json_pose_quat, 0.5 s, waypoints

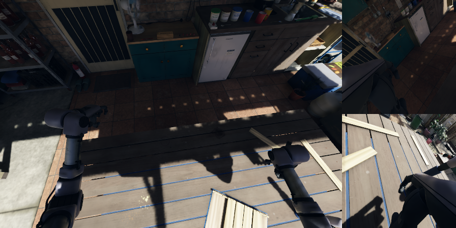R 313 -587 819, 12 25 -96, -65 -71 -27, 30, tips 16 15 108, 24 77 109, 5 44 74, -11 40 66, -27 38 59. L 547 385 988, 0 0 -100, -98 17 0, 30, tips 16 -16 108, 24 -78 109, 5 -43 74, -11 -40 66, -27 -38 59. Base. Head 0 60. Camera 227 0 1595, 50 0 -87, 0 -100 0
{"right": {"position": [0.313, -0.587, 0.819], "rotation": [0.139, -0.926, 0.351, -0.010], "gripper": 0.030, "thumb": [0.016, 0.015, 0.108], "index": [0.024, 0.077, 0.109], "middle": [0.005, 0.044, 0.074], "ring": [-0.011, 0.040, 0.066], "little": [-0.027, 0.038, 0.059]}, "left": {"position": [0.547, 0.385, 0.988], "rotation": [0.000, 0.643, -0.766, -0.002], "gripper": 0.030, "thumb": [0.016, -0.016, 0.108], "index": [0.024, -0.078, 0.109], "middle": [0.005, -0.043, 0.074], "ring": [-0.011, -0.040, 0.066], "little": [-0.027, -0.038, 0.059]}, "base": [0.000, 0.000, 0.000], "head": [-0.002, 1.048]}

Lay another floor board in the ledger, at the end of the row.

{"right": {"position": [0.311, -0.587, 0.818], "gripper": 0.031, "index": [0.023, 0.077, 0.109], "middle": [0.005, 0.043, 0.074], "ring": [-0.012, 0.040, 0.065]}, "left": {"position": [0.545, 0.385, 0.988], "gripper": 0.031, "index": [0.023, -0.078, 0.109]}, "base": [0.015, -0.007, -0.005]}
